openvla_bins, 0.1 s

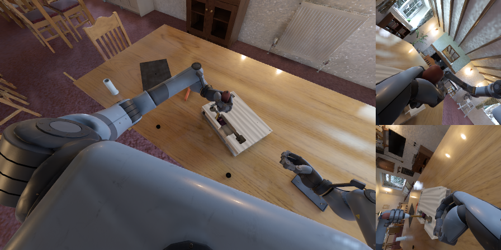R 384 134 526, -91 -37 17, 33 -44 83, 0, tips 17 39 107, 24 50 109, 6 44 72, -13 41 64. L 157 -49 522, 6 89 -46, -100 6 -3, 0, tips 38 -58 105, 24 -37 70, 6 -36 70, -12 -32 65. Base. Head 21 62. Camera 649, 0 -47 -88

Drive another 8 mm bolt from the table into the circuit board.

128 128 128 128 128 128 0 128 128 128 128 128 128 128 128 128 128 128 128 128 128 128 128 128 128 0 128 128 128 128 128 128 128 128 128 128 128 128 128 128 128 128 128
